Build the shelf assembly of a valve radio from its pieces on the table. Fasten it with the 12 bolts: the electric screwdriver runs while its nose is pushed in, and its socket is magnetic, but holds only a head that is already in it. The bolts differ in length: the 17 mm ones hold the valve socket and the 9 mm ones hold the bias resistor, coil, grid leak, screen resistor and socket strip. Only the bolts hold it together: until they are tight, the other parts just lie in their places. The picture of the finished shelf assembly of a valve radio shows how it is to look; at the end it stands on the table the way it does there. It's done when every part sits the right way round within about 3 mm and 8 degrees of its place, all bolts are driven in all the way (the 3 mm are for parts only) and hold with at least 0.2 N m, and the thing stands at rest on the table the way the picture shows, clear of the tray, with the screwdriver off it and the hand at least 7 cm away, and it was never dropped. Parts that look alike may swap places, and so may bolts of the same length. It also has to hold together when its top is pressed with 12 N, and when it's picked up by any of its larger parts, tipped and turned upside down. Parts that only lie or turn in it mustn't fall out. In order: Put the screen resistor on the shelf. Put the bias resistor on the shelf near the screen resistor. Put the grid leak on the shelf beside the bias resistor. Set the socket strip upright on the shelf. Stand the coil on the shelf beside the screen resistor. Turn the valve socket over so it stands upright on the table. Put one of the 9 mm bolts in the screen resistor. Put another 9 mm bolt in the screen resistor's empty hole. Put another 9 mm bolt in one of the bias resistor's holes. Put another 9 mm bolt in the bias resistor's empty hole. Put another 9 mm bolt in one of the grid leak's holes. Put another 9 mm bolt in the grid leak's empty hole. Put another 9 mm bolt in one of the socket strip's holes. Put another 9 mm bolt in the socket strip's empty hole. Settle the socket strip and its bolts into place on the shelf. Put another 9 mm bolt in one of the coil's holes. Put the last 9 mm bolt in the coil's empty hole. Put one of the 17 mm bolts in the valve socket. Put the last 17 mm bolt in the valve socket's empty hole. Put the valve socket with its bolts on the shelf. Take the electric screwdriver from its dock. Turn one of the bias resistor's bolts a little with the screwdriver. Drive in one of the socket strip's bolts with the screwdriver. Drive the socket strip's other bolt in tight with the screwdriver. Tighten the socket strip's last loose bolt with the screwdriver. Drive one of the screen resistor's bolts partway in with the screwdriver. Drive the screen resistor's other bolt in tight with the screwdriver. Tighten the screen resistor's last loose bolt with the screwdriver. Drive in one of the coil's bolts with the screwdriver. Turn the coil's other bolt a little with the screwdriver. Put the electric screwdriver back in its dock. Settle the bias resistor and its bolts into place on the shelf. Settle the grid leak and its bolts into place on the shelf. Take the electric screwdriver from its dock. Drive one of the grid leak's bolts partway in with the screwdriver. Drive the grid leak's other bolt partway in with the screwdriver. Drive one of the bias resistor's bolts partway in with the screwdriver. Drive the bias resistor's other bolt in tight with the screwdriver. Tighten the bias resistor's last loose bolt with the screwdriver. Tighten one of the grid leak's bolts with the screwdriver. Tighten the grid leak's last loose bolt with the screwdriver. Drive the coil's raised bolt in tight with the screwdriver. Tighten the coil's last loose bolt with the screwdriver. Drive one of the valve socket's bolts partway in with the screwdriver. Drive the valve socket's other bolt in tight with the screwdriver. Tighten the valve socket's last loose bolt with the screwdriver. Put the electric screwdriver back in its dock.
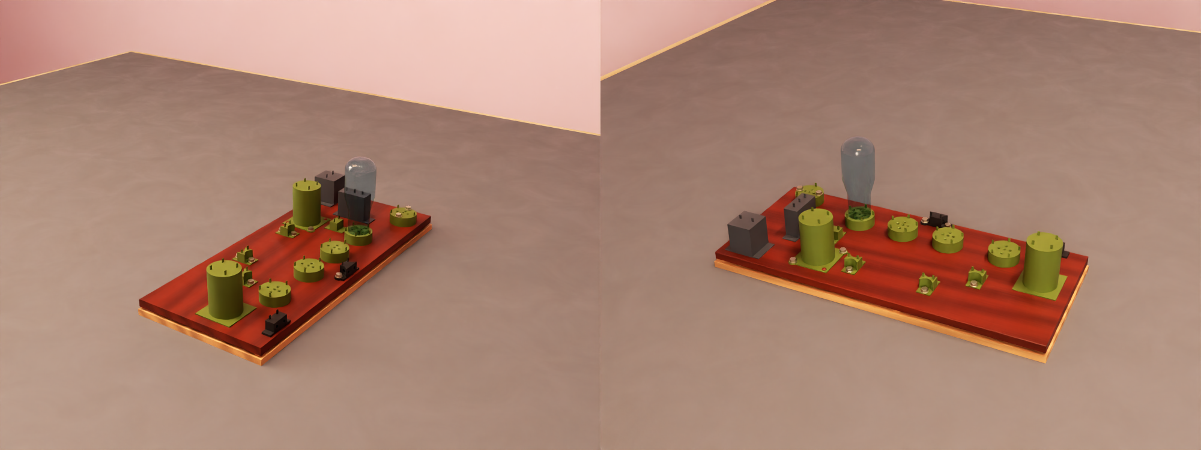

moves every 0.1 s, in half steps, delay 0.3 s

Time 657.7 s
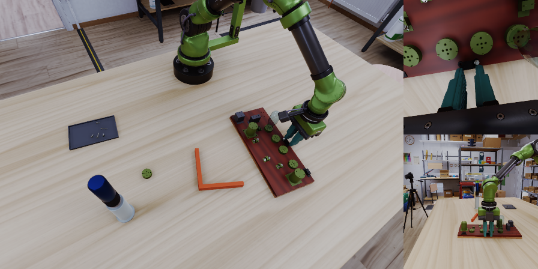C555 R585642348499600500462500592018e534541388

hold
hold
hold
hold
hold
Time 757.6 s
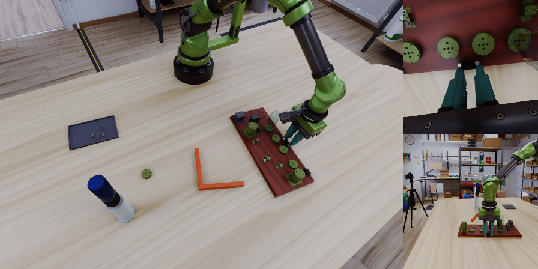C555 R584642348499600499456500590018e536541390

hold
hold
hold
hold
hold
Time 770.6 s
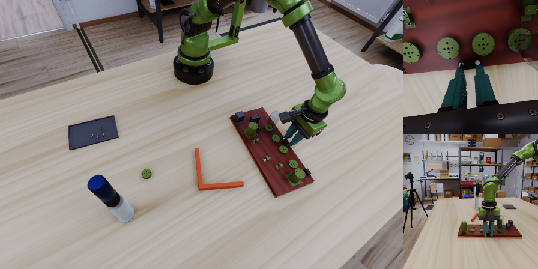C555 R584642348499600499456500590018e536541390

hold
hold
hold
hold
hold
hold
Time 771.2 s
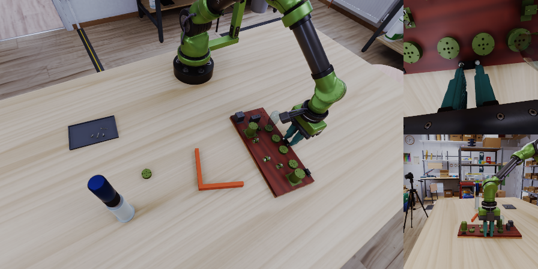C555 R584642348499600499456500590018e536541390

hold
hold
hold
hold
hold
hold
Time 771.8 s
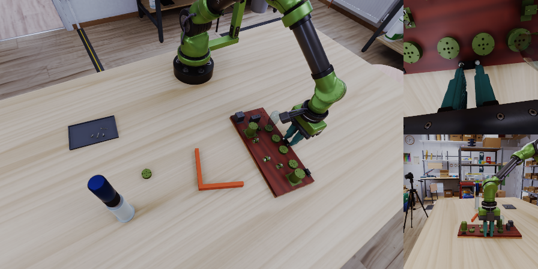C555 R584642348499600499456500590018e536541390

hold
hold
hold
hold
hold
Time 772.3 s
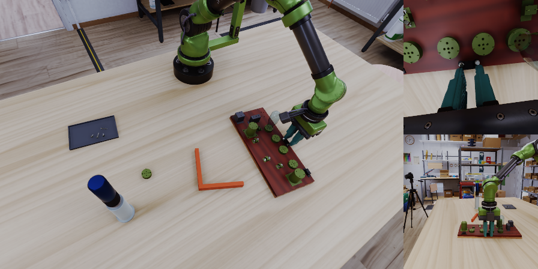C555 R584642348499600499456500590018e536541390

hold
hold
hold
hold
hold
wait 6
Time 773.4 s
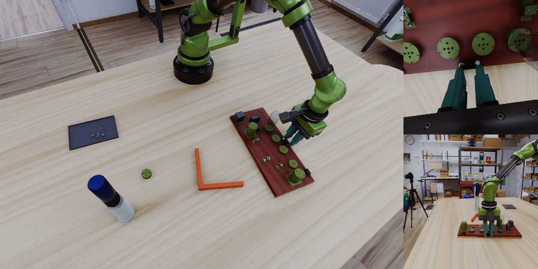C555 R584642348499600499456500590018e536541390

hold
hold
hold
hold
hold
hold
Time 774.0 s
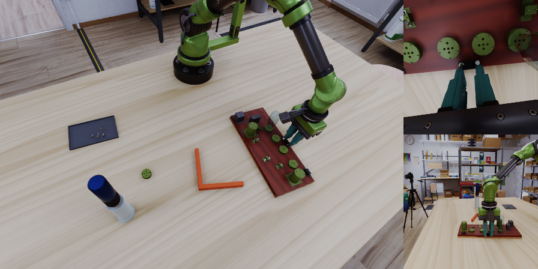C555 R584642348499600499456500590018e536541390

hold
hold
hold
hold
hold
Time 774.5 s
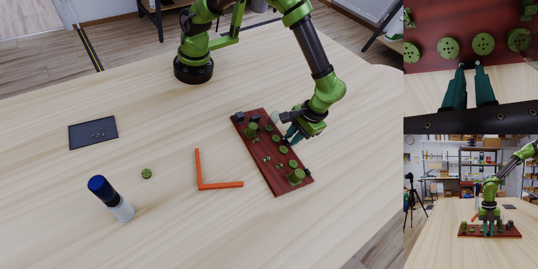C555 R584642348499600499456500590018e536541390

hold
R500500500500500500514
R500500500500500500504
hold
hold
hold
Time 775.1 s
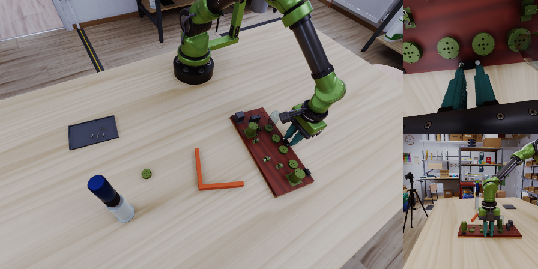C555 R584642348499600499456500590018e536541390

hold
hold
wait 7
Re494502494
hold
hold
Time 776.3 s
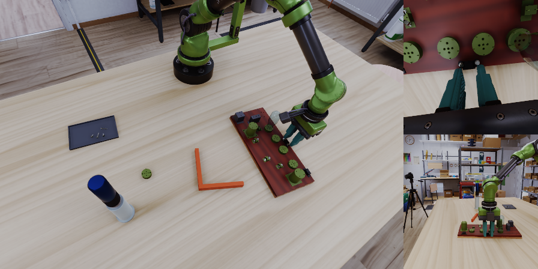C555 R584642348499600499456500590022e536541390

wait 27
R500494500
R500480500
R494468497500506500504
R479462486502520499500
R462462475502536499500
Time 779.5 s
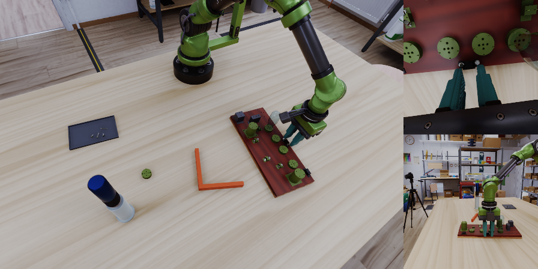C555 R584642348499600499456500590022e535541389

R449470469504550498500
R440476465504558498500
R435482465504560498500
R436484467504560498500
R435488469504560498500
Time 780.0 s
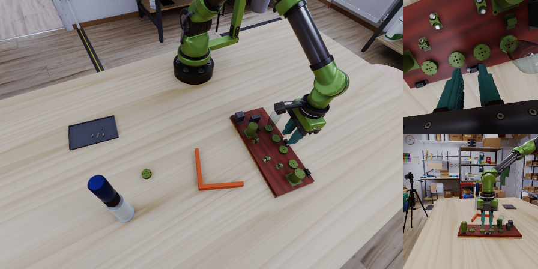C555 R577633343500600501480499598026e530536391

R435490469502560499500
R432492471501560497500
R431492474501560497500
R431492474501560497500
R433496477501562497500
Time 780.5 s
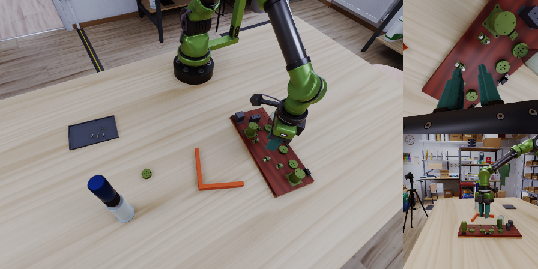C555 R559629334503600503536496593026e523533391

R432496480500562496500
R431496478500560496500
R432496480501560497500
R431498483499560498500
R431500486498560496500
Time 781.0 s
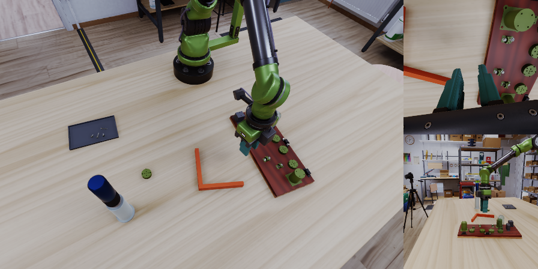C555 R541627328507600500581494558026e516530392

R431500486498562496500
R430500488497562499500
R426500490497560499500
R425500496496560497500
R424498498496562497500
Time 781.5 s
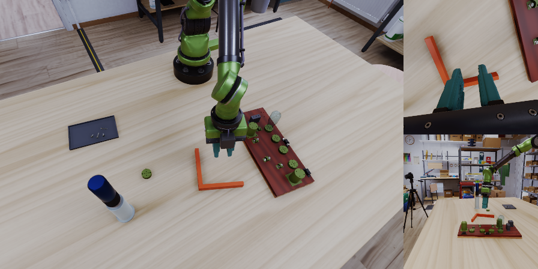C555 R522627323509599495600491504026e512529393

R426498502497562499500
R426500502497560499500
R427502504496560500500
R428502505496562500500
R427502508496562502500
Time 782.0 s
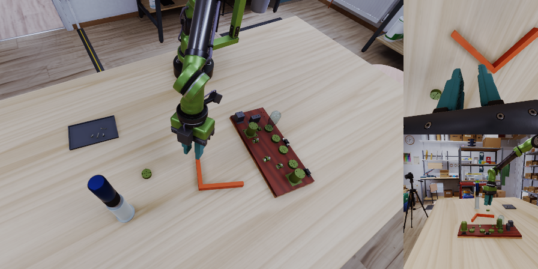C555 R501626322505599487585489449026e509527394

R424502512498562501500
R426504515496560502500
R427506517496560502500
R428506519496562502500
R426506520497562504500
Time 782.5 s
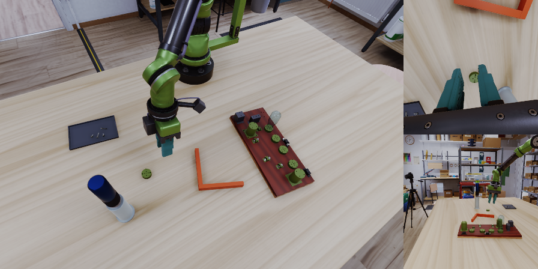C555 R481627324496599484543487411026e508527394

R428508523497562504500
R429510525497560504500
R430512527499560503500
R431514528499562503500
R433518532497562504500
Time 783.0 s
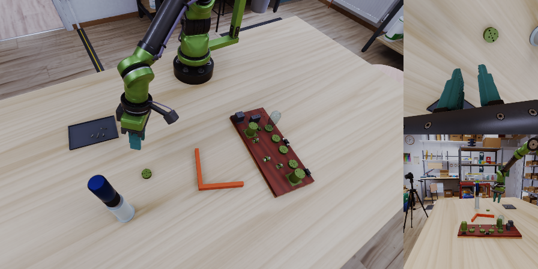C555 R461629330485598486487484402026e509530390

R434522534500560504500
R435524535500560504500
R440526537500556504500
R450526534500550504500
R460522527501540502500
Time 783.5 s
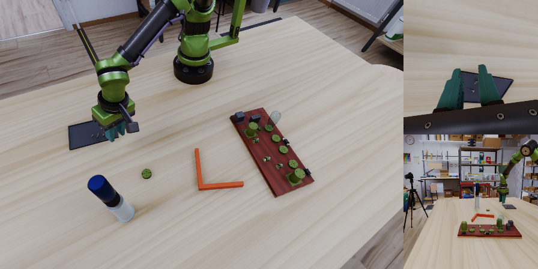C555 R443633338477597497436482425026e509537381

R470520521501530502500
R481518515501522502500
R489516508501514502500
R493512504
R498506501500502500500
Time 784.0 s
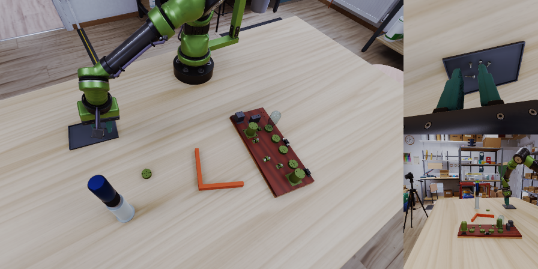C555 R430640346475597508411480459026e505546373

hold
hold
R500500500
hold
hold
hold
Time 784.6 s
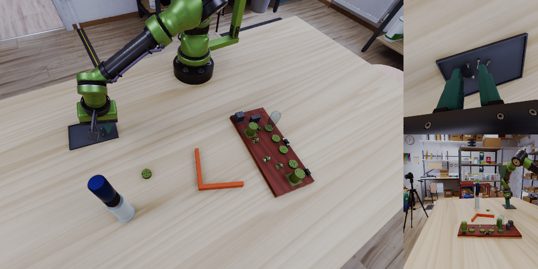C555 R429642348475596510408480465026e504549371

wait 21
R500500500500500500484
hold
hold
hold
hold
R499504498498494501500
R499508498498492501500
R500510500498494501500
R500510500
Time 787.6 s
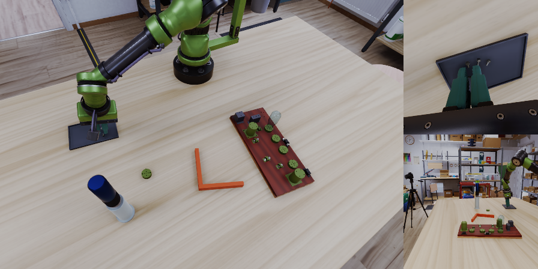C555 R429642348475596510408480465009e504549371

R500510500
R500508500500500500491
hold
hold
hold
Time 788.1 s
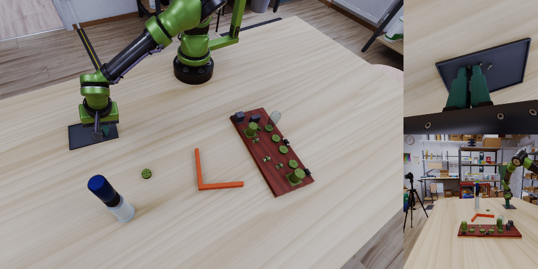C555 R429645347474596508410479461009e504549371

R501506502502500499500
hold
hold
hold
hold
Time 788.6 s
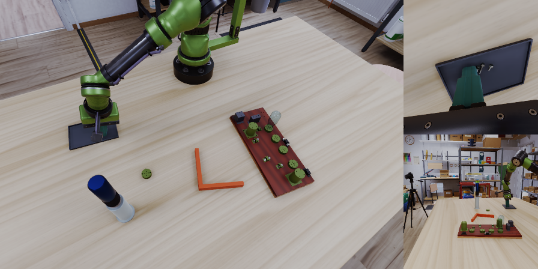C555 R429645347474596508410479461000e504549370

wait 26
R500496500
R500492500
R500486500
R500484500498500501540
R502482499498500501540
